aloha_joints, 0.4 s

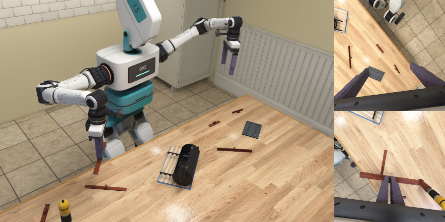R joints 135 74 -118 86 -80 106 -30, 414 -505 244, -1 -1 -100, 65 -76 0, 7. L joints 144 57 -120 83 -65 110 -106, 430 400 348, 1 0 -100, -78 63 0, 128. Torso joints 289. Base. Camera 1204 -1067 1094, -53 65 -55, 75 66 6
[2.519, 0.996, -2.103, 1.453, -1.128, 1.916, -1.854, 1.00, 2.349, 1.294, -2.062, 1.501, -1.396, 1.851, -0.530, 0.05, 0.289, 0.000, 0.000, 0.000]

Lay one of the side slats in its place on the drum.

[2.520, 0.996, -2.102, 1.452, -1.128, 1.917, -1.854, 1.00, 2.219, 1.175, -2.041, 1.628, -1.323, 1.692, -0.239, 0.00, 0.289, 0.000, 0.000, 0.000]
